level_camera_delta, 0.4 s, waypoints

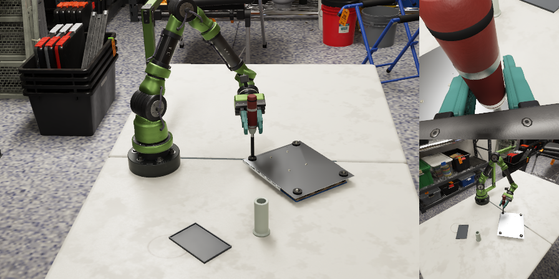R 98 872 1697, 6 44 -90, -100 0 -6, 34. Camera 1019, -2 47 88, 100 4 0

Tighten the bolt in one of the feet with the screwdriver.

R498502502500500500466
